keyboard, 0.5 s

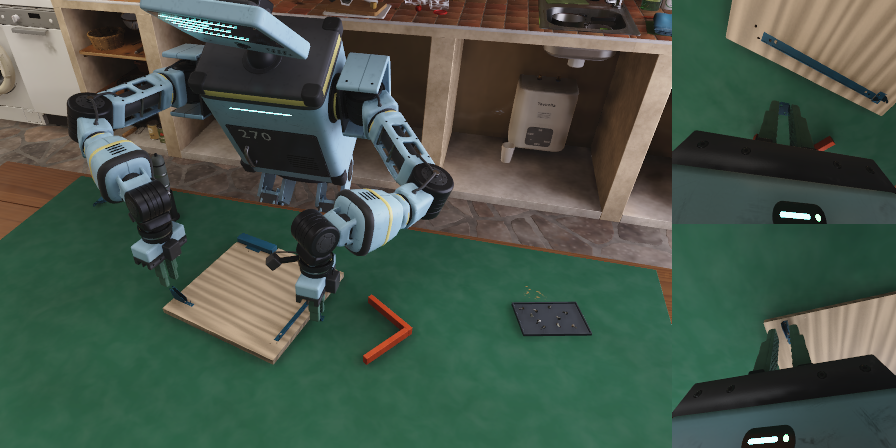R -388 810 875, 0 100 -1, 49 1 87, 17. L -50 810 767, -2 100 0, 30 0 96, 15. Base. Camera 889, -1 60 80, 100 1 0

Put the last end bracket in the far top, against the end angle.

L> a87 f6 s29 e12 x4
